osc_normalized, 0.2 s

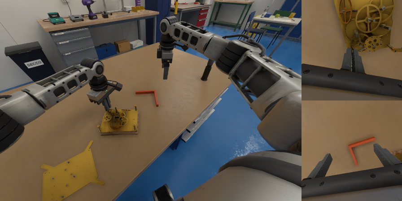R 577 -329 175, 0 0 -100, -90 43 0, 105. L 542 2 80, 0 1 -100, -68 74 1, 4. Base. Head -25 45. Camera 114 -34 495, 64 -30 -71, -42 -91 0

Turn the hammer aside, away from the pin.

[0.000, 0.000, 0.000, 0.000, 0.000, 0.000, -0.92, 0.002, 0.001, 0.009, 0.000, 0.000, 0.000, 1.00, 0.000, 0.000, 0.000, 0.000, 0.000]
